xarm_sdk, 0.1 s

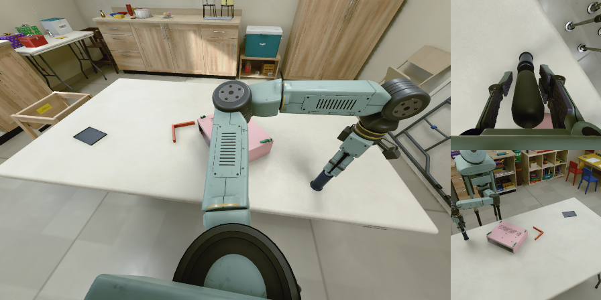R 582 -326 154, 1 -1 -100, -74 67 -1, 48. Base. Camera 233 11 574, 65 9 -75, 13 -99 0
arm.set_servo_cartesian([582.4, -325.7, 154.4, -179.2, -0.3, -132.4])
arm.set_gripper_position(341)
base.move(0.0, 0.0, 0.0)

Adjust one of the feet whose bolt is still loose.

arm.set_servo_cartesian([582.4, -325.7, 162.9, -179.2, -0.3, -132.4])
arm.set_gripper_position(369)
